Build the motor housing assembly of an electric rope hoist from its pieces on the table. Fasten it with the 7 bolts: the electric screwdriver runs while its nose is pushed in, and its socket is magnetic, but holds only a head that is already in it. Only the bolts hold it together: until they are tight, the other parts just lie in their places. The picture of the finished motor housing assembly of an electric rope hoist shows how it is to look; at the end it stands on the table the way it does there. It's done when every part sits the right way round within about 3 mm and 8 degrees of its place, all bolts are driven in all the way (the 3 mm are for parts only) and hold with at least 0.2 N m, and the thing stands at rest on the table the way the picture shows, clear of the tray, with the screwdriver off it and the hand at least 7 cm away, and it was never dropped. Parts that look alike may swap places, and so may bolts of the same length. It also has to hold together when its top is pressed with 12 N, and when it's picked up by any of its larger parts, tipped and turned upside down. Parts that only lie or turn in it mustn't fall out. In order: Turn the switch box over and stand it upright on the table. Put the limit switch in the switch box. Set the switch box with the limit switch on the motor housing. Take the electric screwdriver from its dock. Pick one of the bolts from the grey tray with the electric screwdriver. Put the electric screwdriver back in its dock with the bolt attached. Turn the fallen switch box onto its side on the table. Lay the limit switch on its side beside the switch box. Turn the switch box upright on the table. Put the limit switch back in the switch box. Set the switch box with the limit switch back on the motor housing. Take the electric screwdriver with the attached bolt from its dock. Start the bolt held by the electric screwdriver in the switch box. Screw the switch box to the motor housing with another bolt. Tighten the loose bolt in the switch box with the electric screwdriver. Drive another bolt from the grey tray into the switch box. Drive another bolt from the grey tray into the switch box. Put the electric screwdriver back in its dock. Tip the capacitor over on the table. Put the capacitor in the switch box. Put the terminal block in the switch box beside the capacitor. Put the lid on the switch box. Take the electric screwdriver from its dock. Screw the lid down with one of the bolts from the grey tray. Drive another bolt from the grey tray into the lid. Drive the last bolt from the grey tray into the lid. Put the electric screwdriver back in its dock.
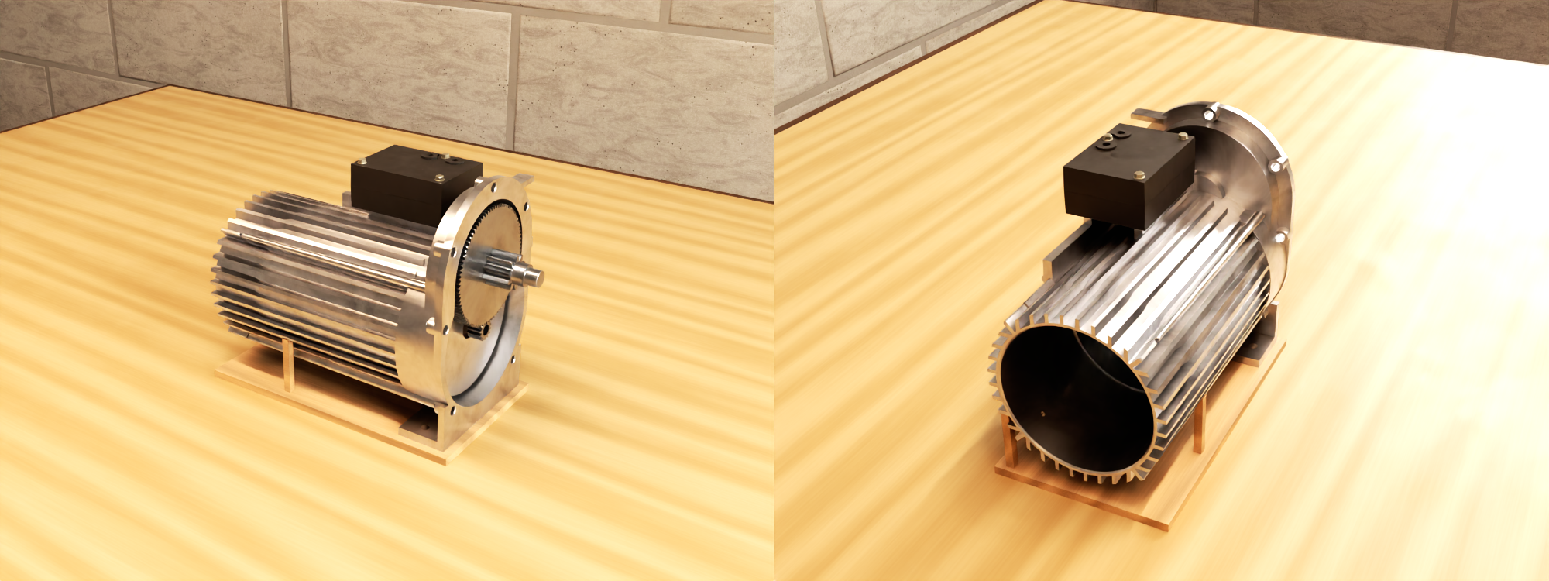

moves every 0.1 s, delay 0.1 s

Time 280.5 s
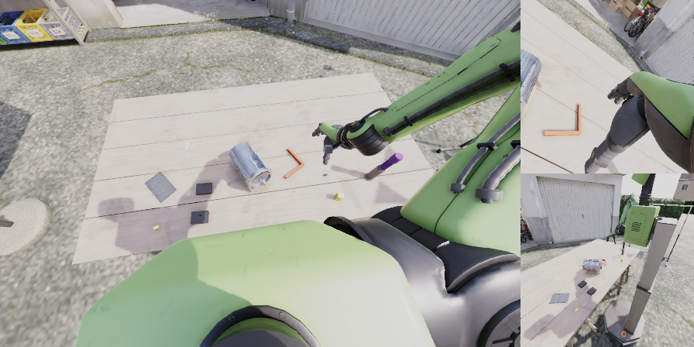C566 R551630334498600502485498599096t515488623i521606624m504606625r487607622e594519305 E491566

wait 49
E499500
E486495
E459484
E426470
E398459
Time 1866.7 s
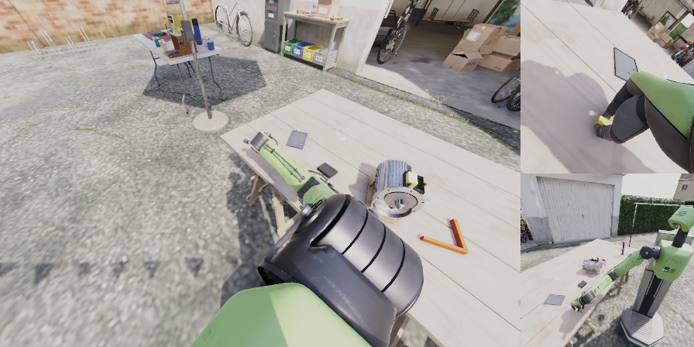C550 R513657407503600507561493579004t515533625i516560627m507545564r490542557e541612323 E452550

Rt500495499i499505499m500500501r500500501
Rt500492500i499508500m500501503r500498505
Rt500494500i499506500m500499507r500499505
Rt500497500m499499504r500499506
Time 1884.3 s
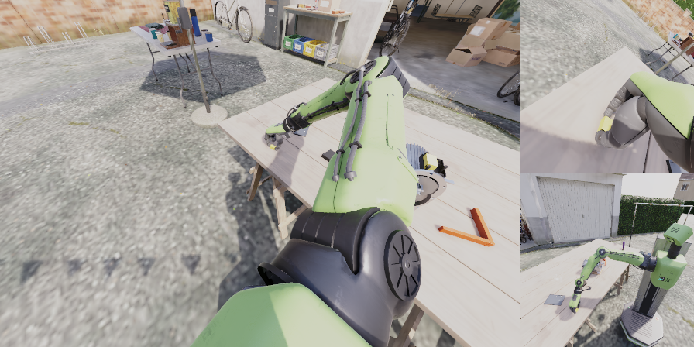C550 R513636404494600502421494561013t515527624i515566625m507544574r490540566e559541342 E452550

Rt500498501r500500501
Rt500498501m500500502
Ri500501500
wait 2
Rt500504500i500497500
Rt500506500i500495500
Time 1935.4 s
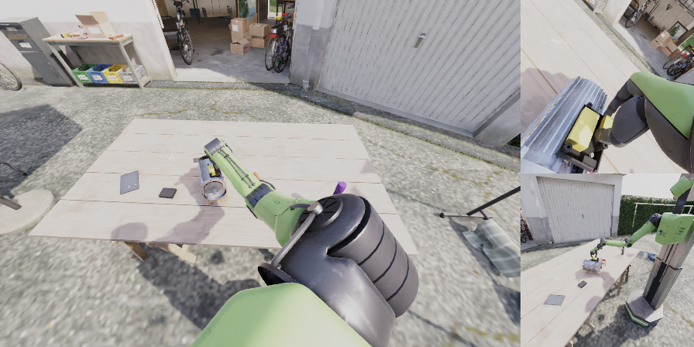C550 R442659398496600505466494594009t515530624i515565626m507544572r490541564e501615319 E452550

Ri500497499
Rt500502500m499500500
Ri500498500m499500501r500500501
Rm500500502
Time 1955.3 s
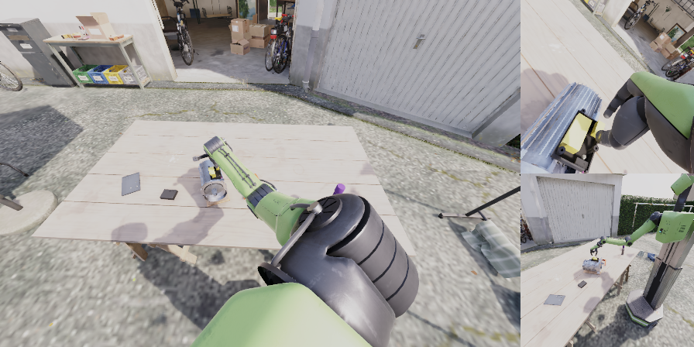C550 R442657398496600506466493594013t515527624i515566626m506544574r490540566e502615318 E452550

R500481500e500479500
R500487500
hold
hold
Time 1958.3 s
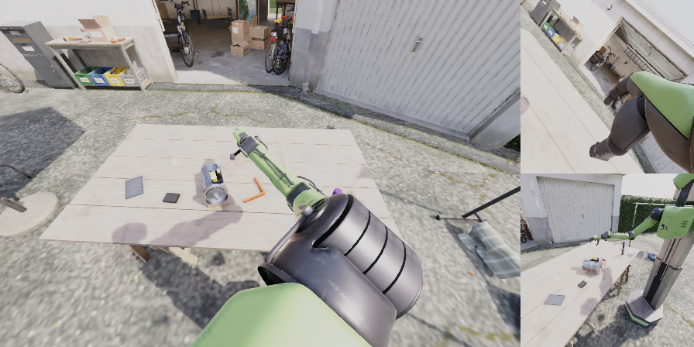C550 R474643420492586551461451577073t515504625i523592625m506591625r490540566e533616321 E452550

R519473504514490499500
R514474499513489499500
R510474496512488498500
R506476493511487498500
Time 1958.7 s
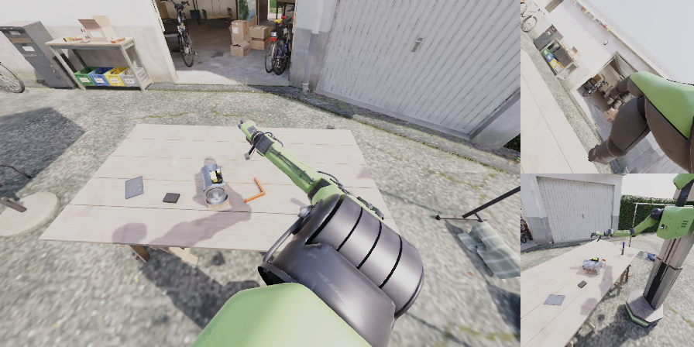C550 R482631422484573566449437558076t515501624i523592625m506592625r490540566e549611321 E452550

R503477490510486498500
R499479486509485498500
R497481483508485497500
R498484482507485496500
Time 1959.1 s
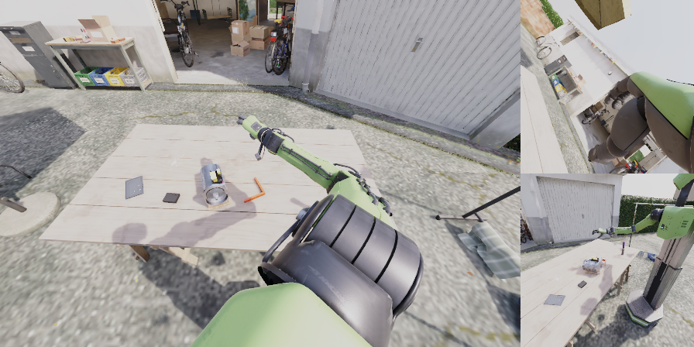C550 R482621416471563572437431535076t515501624i523593625m506592625r490540566e561604322 E452550

R499487482506484496500
R502490483506484495500
R507494486505485493500
R511496490505486491500
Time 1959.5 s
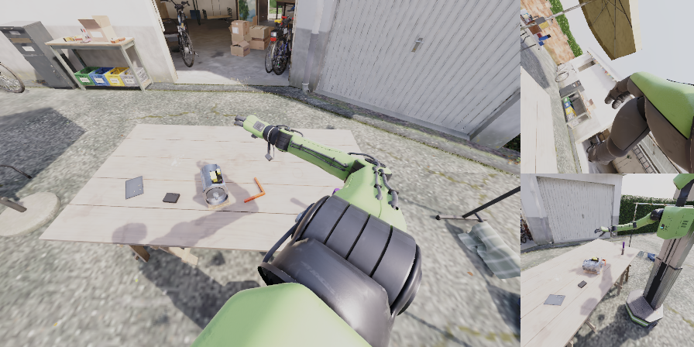C550 R482616409459559570426434512076t515501624i523593625m506592625r490540566e571593324 E452550

R514497493504487490500
R517498496503488489500
R518498498503488488500
R516498498503487488500
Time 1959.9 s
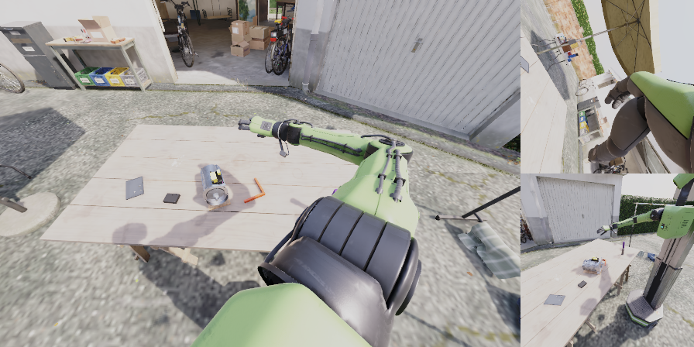C550 R489616406455562565416447493076t515501624i523593625m506592625r490540566e577578327 E452550

R514496497502487488500
R512496497501488488500
R511496496501488488500
R510495495500487488500
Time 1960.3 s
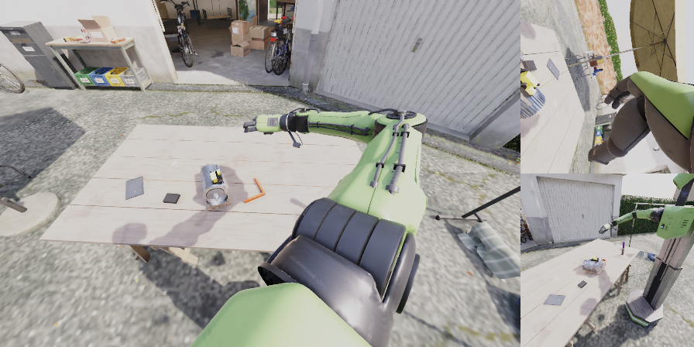C550 R495615404455568558411463474076t515501624i523593625m506592625r490540566e577563331 E452550

R508494495499487488500
R506494494499487488500
R504494493498487488500
R502493493497487489500
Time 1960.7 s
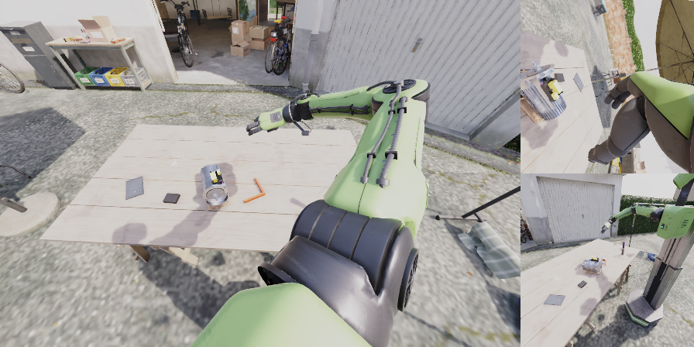C550 R499613402457576549413479456076t515501624i523593625m506592625r490540566e572548335 E452550

R501493492497487489500
R500494491497487489500
R498494490497487489500
R496494490496487488500
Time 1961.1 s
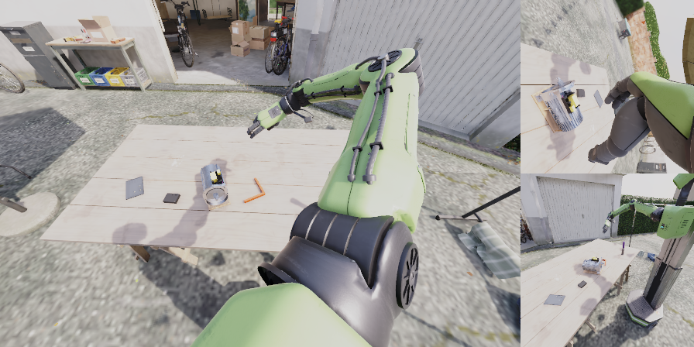C550 R500610398462585537421491440076t515501624i523593625m506592625r490540566e563537339 E452550

R495494490496487488500
R494495489495487489500
R494495488495488489500
R493495488494488489500
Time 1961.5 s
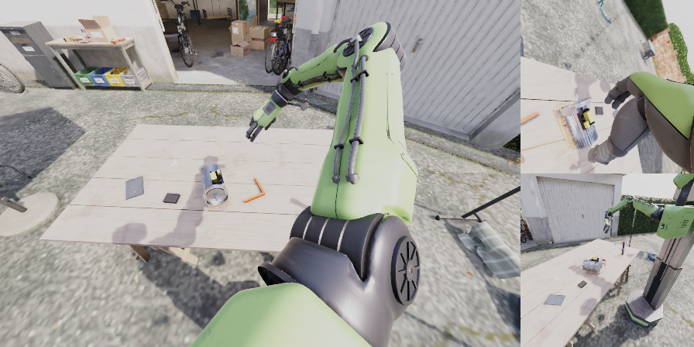C550 R498608393471593524433499425076t515501624i523593625m506592625r490540566e550529343 E452550

R492494488494488490500
R492495489495490492500
R494497492496493494500
R498499495498497496500
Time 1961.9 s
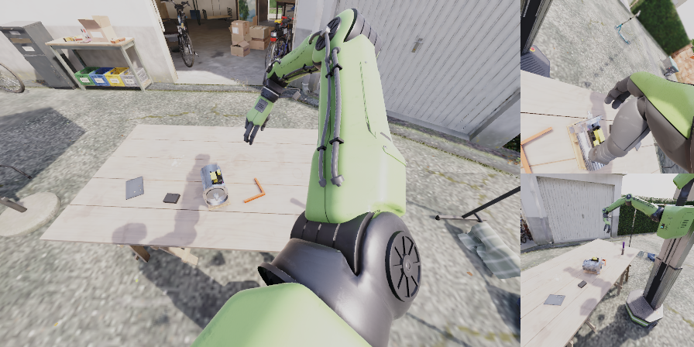C550 R496606387482597513446501416076t515501624i523593625m506592625r490540566e538525345 E452550

R500500498499499499500
hold
hold
hold
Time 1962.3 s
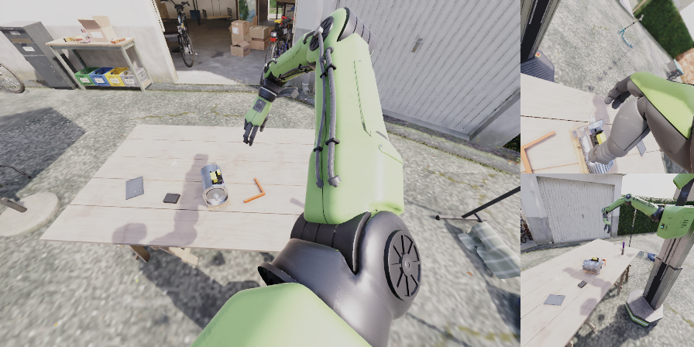C550 R495606387483598511448501415076t515501624i523593625m506592625r490540566e535525345 E452550

R498500500 B500500504
R494499498501499500500 B501500513
R487498494502497499500 B503500527
R479497491502496498500 B505500540
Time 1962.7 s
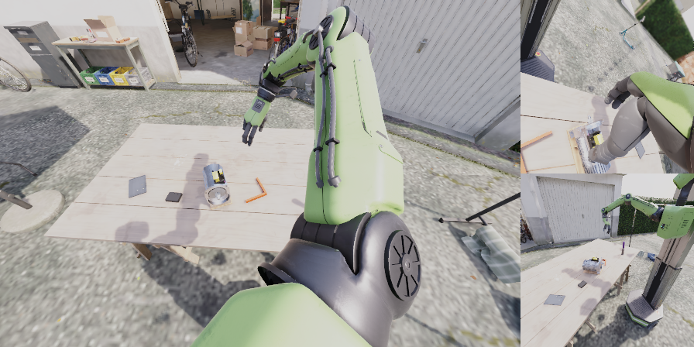C550 R494606386483598512449502414076t515501624i523593625m506592625r490540566e535524345 E452550

R474497490503495498500 B506500551
R476497489503495498500 B507500560
R482497490503496499500 B507500566
R487497491502497499500 B508501571
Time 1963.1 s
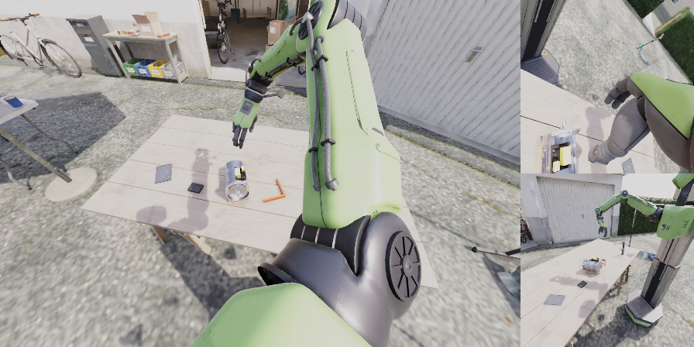C550 R485605382485598515455507411076t515501624i523593625m506592625r490540566e533520343 E452550

R491498493502497499500 B508501574
R493499495 B508501574
B508501571
R501499500 B508501566
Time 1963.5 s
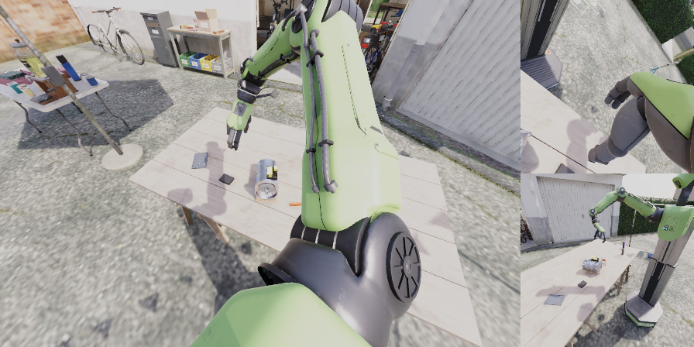C550 R481604380486598516459509409076t515501624i523593625m506592625r490540566e529517342 E452550

R506500502499501501500 B507500558
R510501504499502501500 B505500549
R514502507498503501500 B504500539
R518502508498504502500 B503500527
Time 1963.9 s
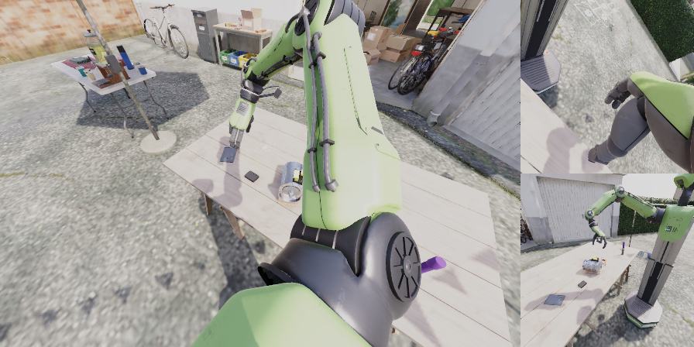C550 R484605381485598515457508410076t515501624i523593625m506592625r490540566e529518343 E452550

R521502510497505502500 B502500514
R524503511497505502500 B504500501
R525503511497505501500 B514500491
R522503510497505501500 B528500483
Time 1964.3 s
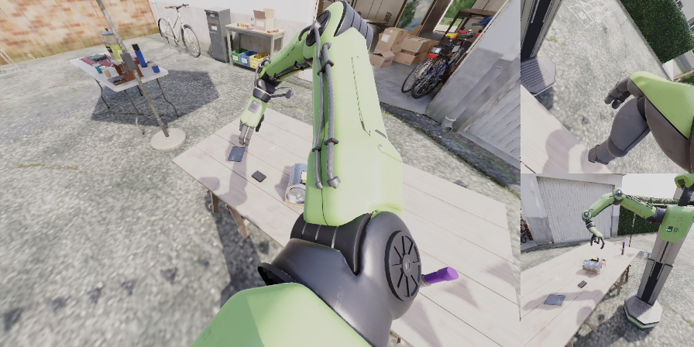C550 R493606386483598512450502413076t515501624i523593625m506592625r490540566e533523345 E452550

R516504511498504501500 B540499477
R511505511498503500500 B550499471
R510503508498502500500 B557499469
R509502504499502500500 B561498467
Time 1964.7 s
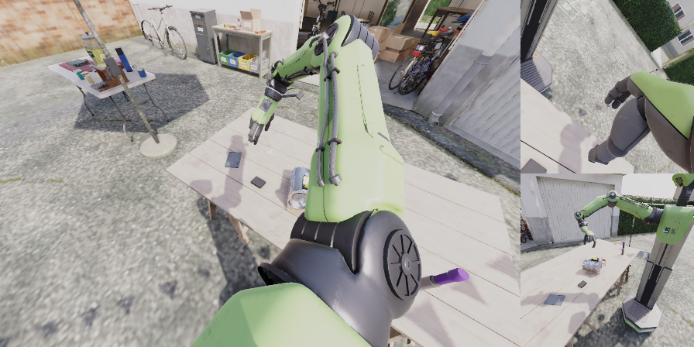C550 R501607389483598510445499416076t515501624i523593625m506592625r490540566e539527344 E452550

R507501502 B560498466
B556498469
R498499499 B549499474
R494498497 B539499479
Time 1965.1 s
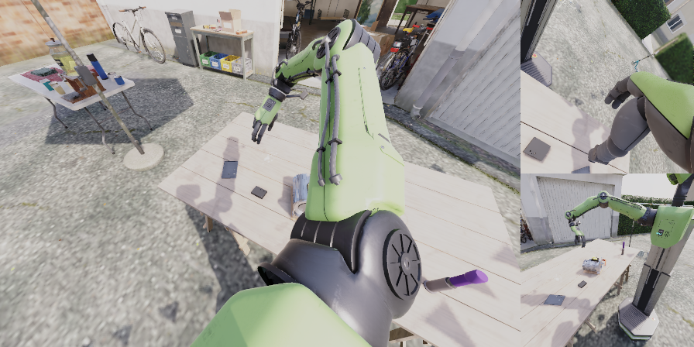C550 R503607389483598509444498417076t515501624i523593625m506592625r490540566e540529344 E452550

R491497495501498499500 B527499485
R490497493502497499500 B513500493
R489497492502497500500
R489496491502498500500
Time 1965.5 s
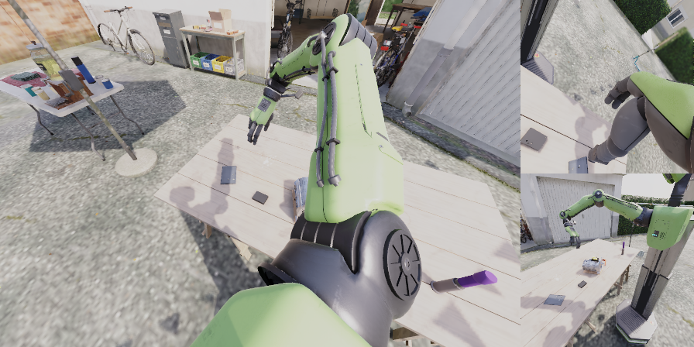C550 R499607388484598510446500416076t515501624i523593625m506592625r490540566e538527344 E452550

R492497495
R495500499500499500500
hold
R500501501
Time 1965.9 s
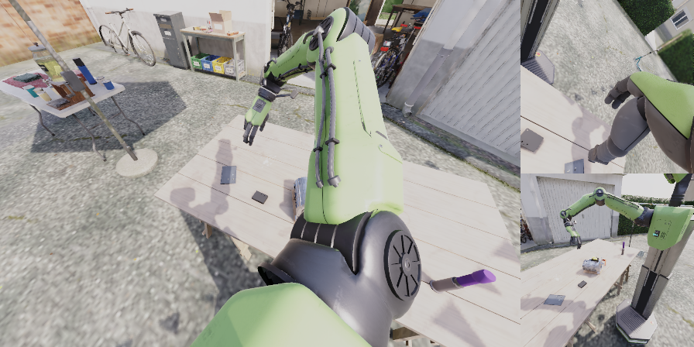C550 R495606387484598512448501415076t515501624i523593625m506592625r490540566e535525345 E452550

hold
hold
hold
hold
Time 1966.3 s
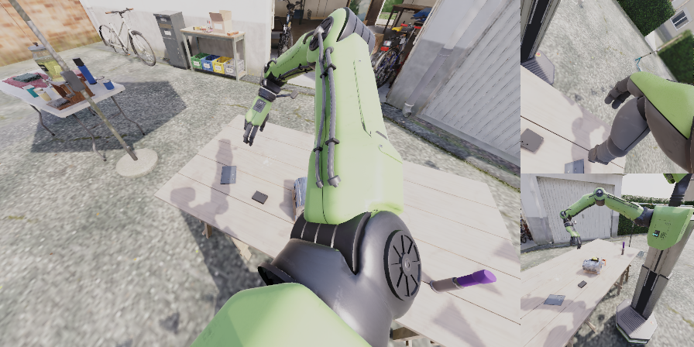C550 R495606387484598511448501414076t515501624i523593625m506592625r490540566e535525345 E452550

hold
R500504500
R500511499
R500519500e500519500
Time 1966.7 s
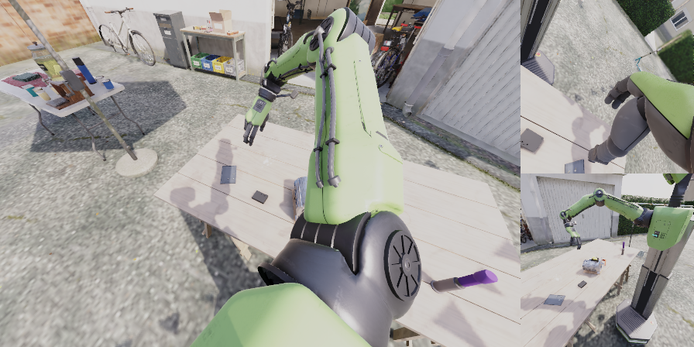C550 R496606387483598511448501414076t515501624i523593625m506592625r490540566e535524345 E452550

R500524500e500524500
R499528501e500528500
R499530501e499530500
R499529500e500531500
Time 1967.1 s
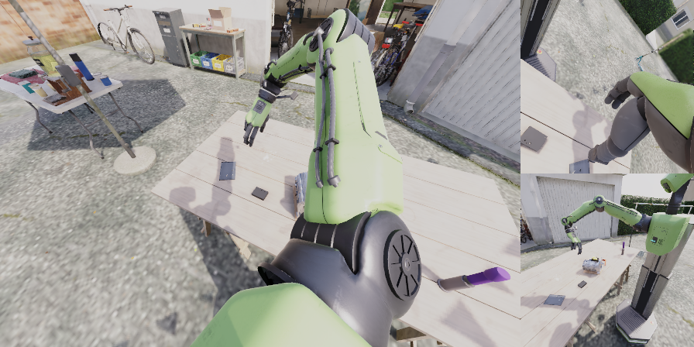C550 R496608387484598512448502415076t515501624i523593625m506592625r490540566e535524345 E452550

R499524500e500530499
R499519500e500526499
R499511501e500519499
R499504501
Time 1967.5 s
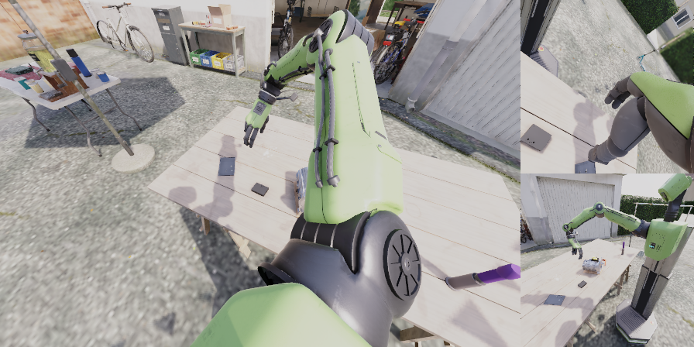C550 R496608387484598512448502415076t515501624i523593625m506592625r490540566e535524345 E452550

hold
hold
hold
hold
